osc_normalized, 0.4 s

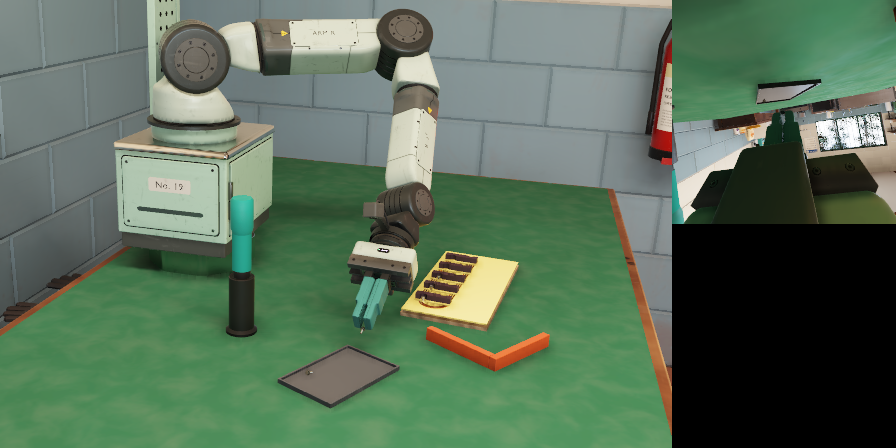R 373 -298 58, -10 -86 -51, 99 -11 0, 6. Camera 577 -1385 552, -21 93 -31, 97 24 4

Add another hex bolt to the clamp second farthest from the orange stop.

[0.129, 0.515, 0.071, 0.500, -0.056, -0.014, 0.85]
